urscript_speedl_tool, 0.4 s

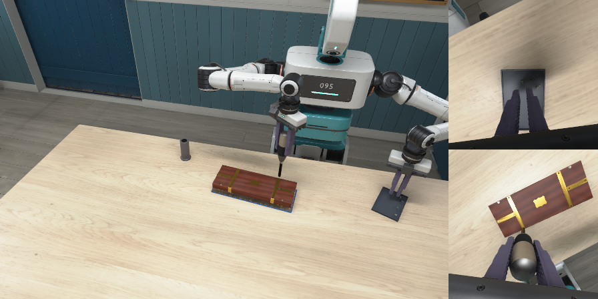R 218 741 938, 1 100 0, -60 0 80, 37. L 652 894 872, 0 100 0, 87 0 -49, 13. Base. Camera 938, 0 62 78, 100 0 0

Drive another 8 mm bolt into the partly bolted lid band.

speedl(in_tool([0.001, 0.000, 0.020, 0.00, 0.00, 0.00]), a=5) # right
rq_move(255) # right
speedl(in_tool([0.000, 0.000, 0.000, 0.00, 0.00, 0.00]), a=5) # left
rq_move(228) # left
set_base([0.000, 0.000, 0.000])
